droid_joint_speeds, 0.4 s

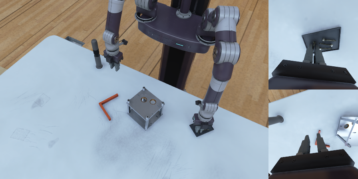R joints 4 10 52 96 0 22 -1, 381 -209 960, -1 0 -100, 7 100 0, 26. L joints 24 51 46 72 -3 5 7, 410 348 783, 9 4 -100, -49 87 0, 11. Torso joints 797. Base. Camera 1017 290 1863, -50 -29 -81, -50 87 0

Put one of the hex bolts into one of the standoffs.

[0.00, 0.00, 0.00, 0.00, 0.00, 0.00, 0.00, 0.73, 0.00, 0.06, 0.00, -0.04, -0.01, -0.01, 0.00, 0.89, 0.000, 0.000, 0.000, 0.000]
